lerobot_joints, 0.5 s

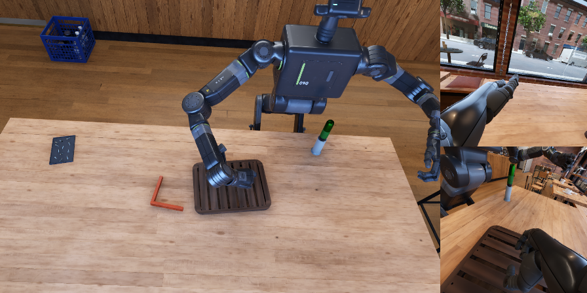R joints 52 51 -56 79 107 -95 -67, 382 -276 825, -38 -5 -92, -12 99 0, 21, tips 17 22 107, 17 72 108, 6 43 74, -10 40 66, -21 39 59. L joints -15 59 26 121 88 -44 34, 426 314 1008, 27 -75 -61, -96 -19 -20, 0, tips 64 -95 79, 23 -80 105, 5 -84 111, -13 -78 106, -32 -68 91. Torso joints 285. Base. Camera 1037 -403 1881, -61 3 -79, -2 100 6
{"right_j1.pos": 51.8, "right_j2.pos": 50.5, "right_j3.pos": -55.6, "right_j4.pos": 79.4, "right_j5.pos": 107.5, "right_j6.pos": -95.4, "right_j7.pos": -66.8, "right_grip.pos": 22, "right_thumb_x.pos": 16.8, "right_thumb_y.pos": 22.0, "right_thumb_z.pos": 106.9, "right_index_x.pos": 16.6, "right_index_y.pos": 72.1, "right_index_z.pos": 107.7, "right_middle_x.pos": 6.2, "right_middle_y.pos": 43.5, "right_middle_z.pos": 74.1, "right_ring_x.pos": -9.9, "right_ring_y.pos": 40.2, "right_ring_z.pos": 65.8, "right_little_x.pos": -21.2, "right_little_y.pos": 39.0, "right_little_z.pos": 59.2, "left_j1.pos": -15.3, "left_j2.pos": 58.6, "left_j3.pos": 26.1, "left_j4.pos": 121.5, "left_j5.pos": 87.5, "left_j6.pos": -43.6, "left_j7.pos": 34.1, "left_grip.pos": 0, "left_thumb_x.pos": 64.0, "left_thumb_y.pos": -95.2, "left_thumb_z.pos": 79.4, "left_index_x.pos": 23.2, "left_index_y.pos": -80.2, "left_index_z.pos": 105.0, "left_middle_x.pos": 4.5, "left_middle_y.pos": -83.5, "left_middle_z.pos": 110.6, "left_ring_x.pos": -12.9, "left_ring_y.pos": -78.4, "left_ring_z.pos": 105.8, "left_little_x.pos": -32.2, "left_little_y.pos": -68.4, "left_little_z.pos": 90.7, "t1.pos": 284.9, "forward.pos": 0.0, "left.pos": 0.0, "turn_left.pos": 0.0}

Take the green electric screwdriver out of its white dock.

{"right_j1.pos": 51.8, "right_j2.pos": 50.5, "right_j3.pos": -55.6, "right_j4.pos": 79.4, "right_j5.pos": 107.5, "right_j6.pos": -95.4, "right_j7.pos": -66.8, "right_grip.pos": 21, "right_thumb_x.pos": 16.9, "right_thumb_y.pos": 22.2, "right_thumb_z.pos": 106.9, "right_index_x.pos": 16.3, "right_index_y.pos": 72.8, "right_index_z.pos": 107.7, "right_middle_x.pos": 6.2, "right_middle_y.pos": 43.5, "right_middle_z.pos": 74.2, "right_ring_x.pos": -9.9, "right_ring_y.pos": 40.3, "right_ring_z.pos": 65.3, "right_little_x.pos": -21.1, "right_little_y.pos": 39.0, "right_little_z.pos": 59.3, "left_j1.pos": 2.1, "left_j2.pos": 51.0, "left_j3.pos": 7.9, "left_j4.pos": 116.0, "left_j5.pos": 97.0, "left_j6.pos": -34.1, "left_j7.pos": 44.3, "left_grip.pos": 0, "left_thumb_x.pos": 64.0, "left_thumb_y.pos": -95.2, "left_thumb_z.pos": 79.3, "left_index_x.pos": 22.5, "left_index_y.pos": -80.4, "left_index_z.pos": 104.9, "left_middle_x.pos": 4.5, "left_middle_y.pos": -83.5, "left_middle_z.pos": 110.8, "left_ring_x.pos": -12.8, "left_ring_y.pos": -78.5, "left_ring_z.pos": 105.9, "left_little_x.pos": -32.2, "left_little_y.pos": -68.5, "left_little_z.pos": 90.8, "t1.pos": 284.7, "forward.pos": 0.0, "left.pos": -0.2, "turn_left.pos": 0.0}
